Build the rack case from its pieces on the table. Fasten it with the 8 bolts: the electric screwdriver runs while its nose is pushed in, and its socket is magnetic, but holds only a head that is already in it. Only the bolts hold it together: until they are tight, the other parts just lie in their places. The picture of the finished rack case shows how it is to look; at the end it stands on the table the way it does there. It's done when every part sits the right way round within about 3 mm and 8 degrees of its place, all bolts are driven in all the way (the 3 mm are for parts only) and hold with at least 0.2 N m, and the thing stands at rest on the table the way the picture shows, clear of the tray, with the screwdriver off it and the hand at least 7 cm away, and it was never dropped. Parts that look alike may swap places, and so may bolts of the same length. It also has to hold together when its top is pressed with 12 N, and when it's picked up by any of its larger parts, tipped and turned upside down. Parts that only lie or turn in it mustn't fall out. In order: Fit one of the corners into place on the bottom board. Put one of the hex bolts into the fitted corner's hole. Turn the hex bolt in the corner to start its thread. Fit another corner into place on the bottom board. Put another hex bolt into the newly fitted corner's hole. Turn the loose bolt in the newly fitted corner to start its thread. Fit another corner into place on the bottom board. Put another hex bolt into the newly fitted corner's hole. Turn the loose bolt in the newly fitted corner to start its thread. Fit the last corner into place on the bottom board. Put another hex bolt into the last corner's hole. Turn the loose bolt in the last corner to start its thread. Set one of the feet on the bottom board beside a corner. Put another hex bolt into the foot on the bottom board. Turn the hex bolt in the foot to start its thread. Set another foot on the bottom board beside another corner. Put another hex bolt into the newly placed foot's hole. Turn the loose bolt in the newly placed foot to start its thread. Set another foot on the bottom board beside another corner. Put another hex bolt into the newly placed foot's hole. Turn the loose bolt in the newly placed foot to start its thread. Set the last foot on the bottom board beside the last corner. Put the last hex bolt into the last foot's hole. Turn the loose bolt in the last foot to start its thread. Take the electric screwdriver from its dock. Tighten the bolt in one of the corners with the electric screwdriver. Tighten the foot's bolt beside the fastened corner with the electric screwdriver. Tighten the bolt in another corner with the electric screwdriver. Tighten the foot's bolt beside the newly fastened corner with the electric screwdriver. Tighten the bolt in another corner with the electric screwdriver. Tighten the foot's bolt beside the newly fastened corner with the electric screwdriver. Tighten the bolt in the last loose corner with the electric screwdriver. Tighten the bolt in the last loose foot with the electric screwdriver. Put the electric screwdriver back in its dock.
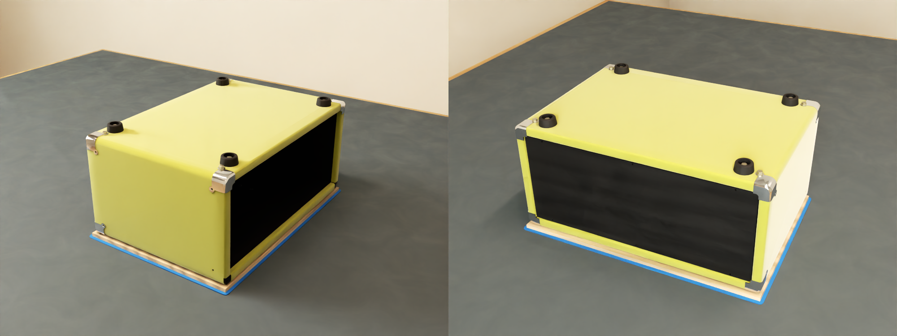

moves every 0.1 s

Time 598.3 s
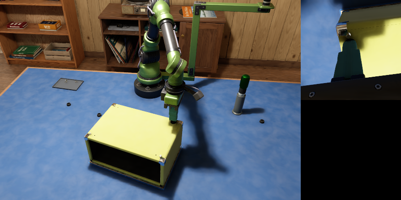C538 R520666431500600499476499403000e508584504

R501500501500449500500
R501500500500449500500
R500500500500450500500
R500500500500450500500
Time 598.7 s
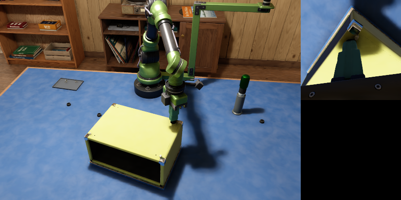C538 R521667431500600500550500413000e505584503

R500500500500449500500
R500500500500449500500
R500500500500449500500
R500500500500449500500
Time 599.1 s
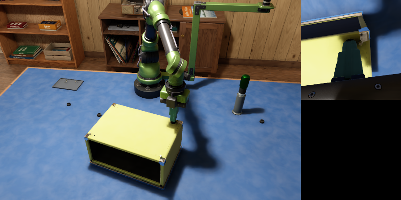C538 R521666431500600500596500472000e503584503

R500500500499449500500
R500500501499449500500
R500500501500449500500
R500500500500449500500
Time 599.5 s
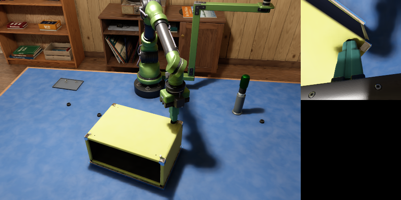C538 R521666431500600500592500538000e500584503

R500500500500449500500e490501496
R499500500500449500500
R499500499500449500500
R500500500500449500500
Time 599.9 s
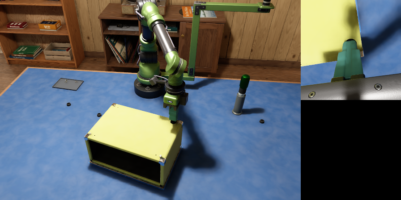C538 R521666431500600500531500595000e496584501

R500500500499449500500
R500500500499449500500
R500500500500449500500
R500500501500450500500
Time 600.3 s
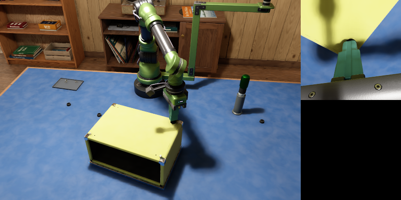C538 R521666431500600500456500590000e494585501

R500500501500450500500
R500500500500449500500
R500500499499449500500
R500501500499464500500
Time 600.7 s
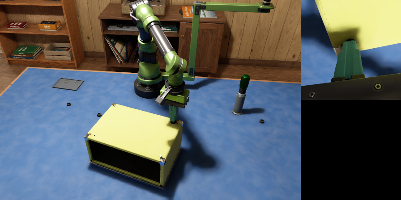C538 R521666432500600500407500537000e491586500

R500502500500485500500
R501503500
R500503500
R500502500500515500500
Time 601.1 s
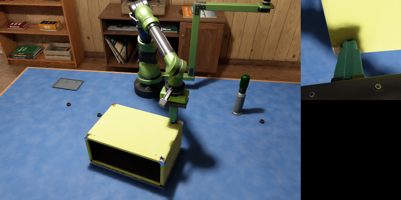C538 R521667432500600500406500533000e490586499

R500501500500536500500
R500501500500548500500
R500502501501551500500
R500502501501552500500
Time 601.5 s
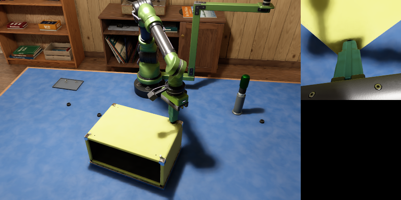C538 R521667432500600500449500586000e493585500

R500501500501552500500
R500501500500551500500
R500502500500551500500
R500502500501551500500
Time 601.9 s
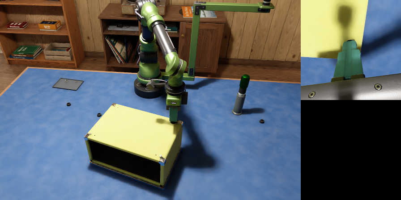C538 R521667431500600500514500599000e496584501

R500502500501551500500
R500501500500551500500
R500501501500551500500
R500501500501551500500
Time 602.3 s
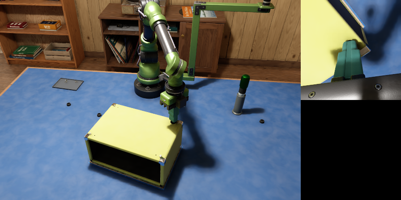C538 R521667431500600500585500553000e499584502

R500501500501551500500
R500501500500551500500
R500501500500551500500
R500501500500551500500
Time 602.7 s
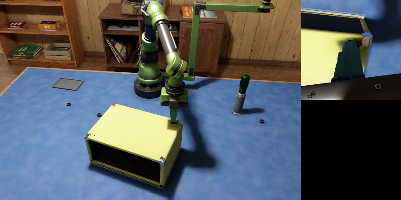C538 R521668431500600500598500480000e502584503

R500501500500551500500
R500501500500551500500
R500501500501551500500
R500501500501551499500
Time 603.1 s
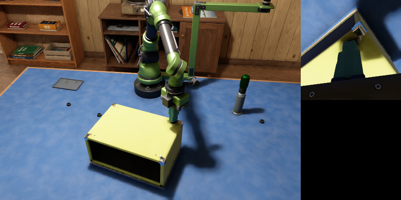C538 R521668431500600500556500417000e505584503

R500501500500551500500
R500501501500551500500
R500501501500551500500
R500501500500551500500
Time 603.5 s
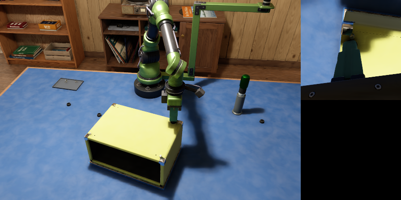C538 R521668432500600500483500401000e507584504

R500501500500551500500
R500501500501551500500
R500501500501551500500
R500501500500551500500
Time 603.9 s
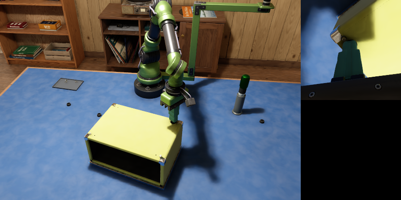C538 R521668432500600500419500441000e510584504

R499501500500551500500
R500501500500536500500
R500501500500515500500
hold
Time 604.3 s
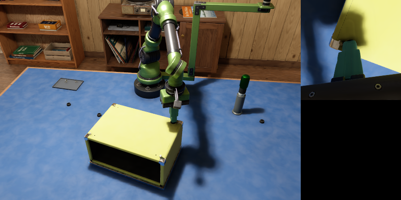C538 R521668432500600499402500479000e512584505

hold
hold
hold
hold
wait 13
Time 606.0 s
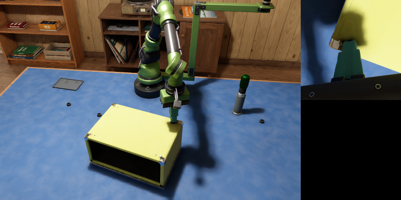C538 R521668432500600499402500480000e512584505

hold
hold
hold
hold
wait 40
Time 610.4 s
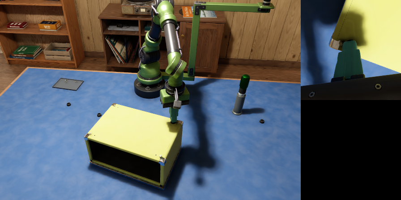C538 R521668432500600499402500480000e512584505

hold
hold
hold
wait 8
R500499500
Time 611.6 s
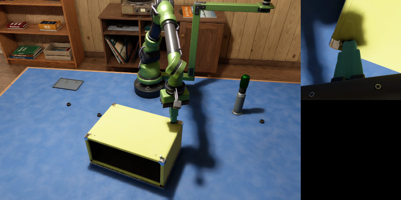C538 R521668432500600499402500480000e512584505

R500497501
R500494500
R499493500
R495492502
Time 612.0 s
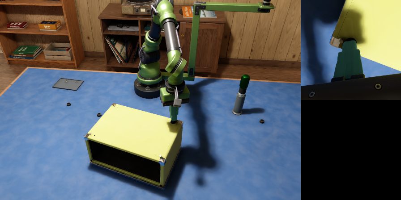C538 R520666432500600499402500479000e512584505

R490490505
R481490511500499500500
R472491516500498500527
R463493521500497500500
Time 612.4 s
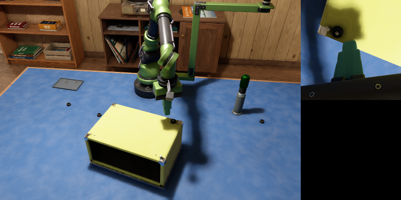C538 R513662436500600499403500478000e508581511

R457495525501497500500
R454498527501497500500
R453500527500497501500
R453501527500497501500
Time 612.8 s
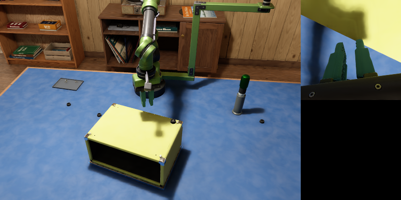C538 R493660448500600499404500473026e500577521

R453502528500497500500
R452503527500497500500
R451504525501497501500
R452507523501497501500
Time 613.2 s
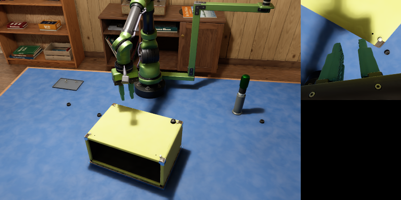C538 R473662460500600500405500469027e496576529

R454511520500498500500
R458519520500498500500
R462528520500498501500
R465535521500498501500
